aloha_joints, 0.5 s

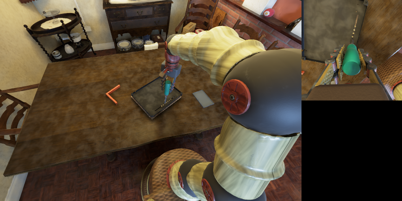R joints 4 -8 25 100 0 62 44, 498 -34 967, 1 -1 -100, -74 -67 0, 34. Torso joints 46. Base. Camera 46 175 1527, 56 -13 -82, -22 -97 0
[0.072, -0.139, 0.442, 1.748, -0.004, 1.074, 0.768, 0.25, 0.046, 0.000, 0.000, 0.000]

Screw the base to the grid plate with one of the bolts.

[0.072, -0.137, 0.448, 1.753, -0.004, 1.060, 0.768, 0.00, 0.046, 0.000, 0.000, 0.000]
